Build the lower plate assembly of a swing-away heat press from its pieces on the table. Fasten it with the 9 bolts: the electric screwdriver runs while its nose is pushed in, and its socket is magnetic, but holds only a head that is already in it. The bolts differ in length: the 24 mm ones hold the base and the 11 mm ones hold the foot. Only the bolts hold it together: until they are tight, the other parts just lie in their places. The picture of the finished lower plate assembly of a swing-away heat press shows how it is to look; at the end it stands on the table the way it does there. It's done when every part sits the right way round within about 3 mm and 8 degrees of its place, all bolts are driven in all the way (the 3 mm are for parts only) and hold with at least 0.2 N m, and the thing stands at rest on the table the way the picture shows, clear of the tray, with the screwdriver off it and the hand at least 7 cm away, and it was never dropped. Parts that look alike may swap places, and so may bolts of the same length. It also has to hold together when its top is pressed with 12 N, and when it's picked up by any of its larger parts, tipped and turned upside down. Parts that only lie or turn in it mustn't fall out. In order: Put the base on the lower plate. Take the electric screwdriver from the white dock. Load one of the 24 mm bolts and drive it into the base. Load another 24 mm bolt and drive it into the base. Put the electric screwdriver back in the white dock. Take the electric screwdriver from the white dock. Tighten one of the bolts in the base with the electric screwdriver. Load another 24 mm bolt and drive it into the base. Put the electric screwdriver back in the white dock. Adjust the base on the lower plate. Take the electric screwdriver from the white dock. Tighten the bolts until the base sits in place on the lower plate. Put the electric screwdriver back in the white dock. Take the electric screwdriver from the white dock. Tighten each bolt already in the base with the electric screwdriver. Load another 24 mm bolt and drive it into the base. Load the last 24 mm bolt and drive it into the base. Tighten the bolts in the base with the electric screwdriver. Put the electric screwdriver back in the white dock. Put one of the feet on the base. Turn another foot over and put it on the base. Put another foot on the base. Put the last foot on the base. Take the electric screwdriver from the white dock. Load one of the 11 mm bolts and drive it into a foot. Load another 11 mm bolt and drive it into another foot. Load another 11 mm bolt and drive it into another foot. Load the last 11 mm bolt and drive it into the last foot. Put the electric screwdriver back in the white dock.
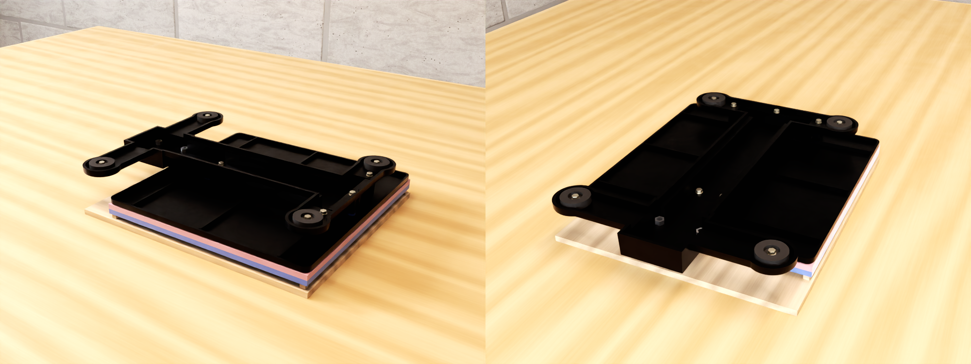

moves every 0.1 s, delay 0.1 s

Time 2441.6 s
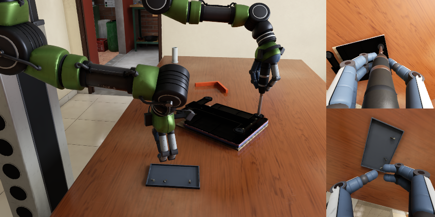C525 R496607405500600499532499405010t500486630i512513631m488513631e418530396 L585585479499600499549500413019t500521645i512484646m488485645e492512501

hold
L498498500
hold
hold
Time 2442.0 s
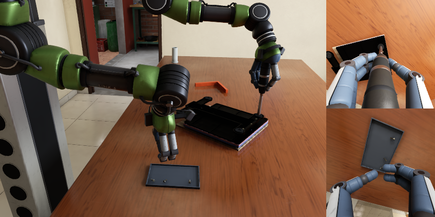C525 R496607405500600499532499405010t500486630i512513631m488513631e418530396 L585585479499600499548500413019t500521645i512484646m488485645e492512501

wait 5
L500498499
L500499499
hold
L500499501
